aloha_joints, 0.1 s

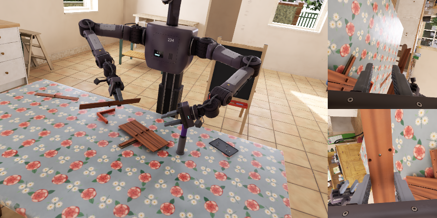R joints 97 64 -126 124 -2 -11 -10, 501 -77 248, 56 66 -51, -31 -40 -86, 39. L joints 83 68 -102 91 -19 42 -29, 573 203 265, 29 -86 -42, 14 -40 91, 34. Torso joints 771. Base. Camera 1414 464 781, -84 -28 -46, -37 92 12
[1.445, 1.185, -1.773, 1.581, -0.333, 0.725, -0.502, 0.31, 1.699, 1.125, -2.194, 2.165, -0.040, -0.201, -0.173, 0.36, 0.771, 0.000, 0.000, 0.000]

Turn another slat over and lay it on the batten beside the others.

[1.357, 1.194, -1.708, 1.610, -0.185, 0.911, -0.470, 0.31, 1.680, 1.144, -2.204, 2.111, 0.100, 0.113, -0.288, 0.00, 0.764, 0.000, 0.000, 0.000]
